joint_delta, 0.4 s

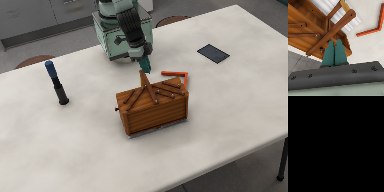R joints 25 29 21 119 3 28 -60, 433 -46 221, 12 18 -98, -77 64 3, 6. Camera 1240 -337 920, -67 22 -70, 39 92 -8

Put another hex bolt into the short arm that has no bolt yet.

R721557601490604439350494
